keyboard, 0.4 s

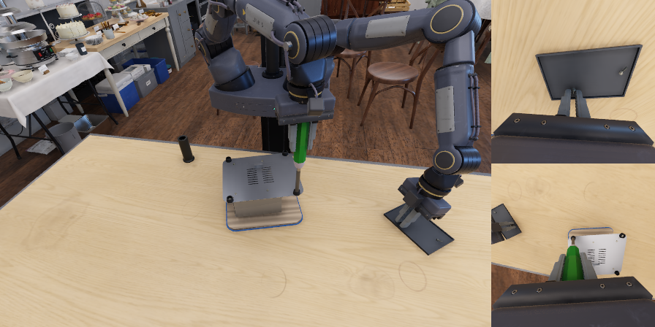R 96 362 463, -1 100 0, -99 -1 -10, 27. L 396 640 432, -26 96 -6, 24 0 -97, 9. Camera 657, -6 66 75, 100 8 0

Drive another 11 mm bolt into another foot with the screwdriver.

R> x27 L> x9
